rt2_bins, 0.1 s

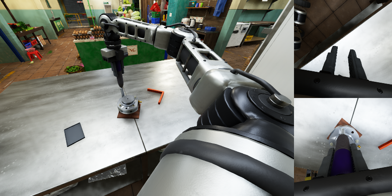R 528 -357 246, 0 0 -100, -2 -100 0, 31. L 459 211 172, 0 0 -100, 98 18 0, 24. Base. Head -50 40. Camera 94 -65 495, 49 -59 -64, -77 -64 0

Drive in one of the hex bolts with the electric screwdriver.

0 128 128 127 128 128 128 205 128 128 128 128 128 128 200 128 128 128 128 128
